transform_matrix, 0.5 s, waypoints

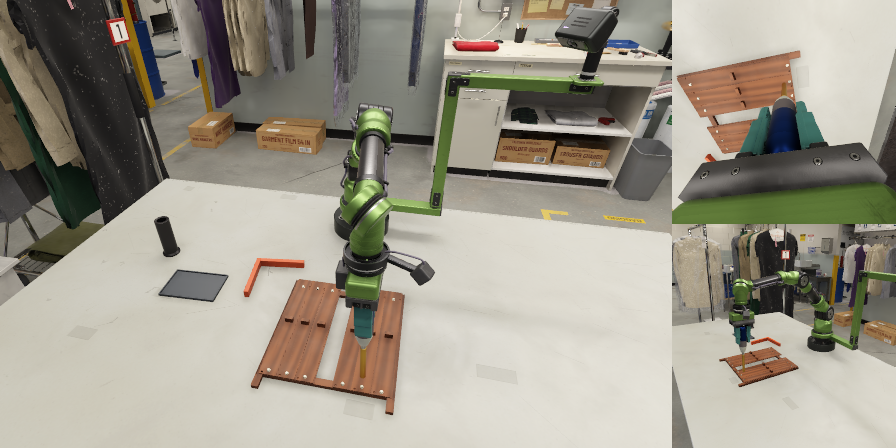R 537 105 184, 1 2 -100, 100 3 1, 34. Camera 987 174 691, -80 -21 -56, -24 97 -2
matrix: -0.032 0.999 0.013 0.537 0.999 0.031 0.016 0.105 0.015 0.013 -1.000 0.184; gripper: 0.034

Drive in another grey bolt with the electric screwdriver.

matrix: -0.032 0.999 0.013 0.550 0.999 0.032 0.015 0.106 0.015 0.013 -1.000 0.174; gripper: 0.024
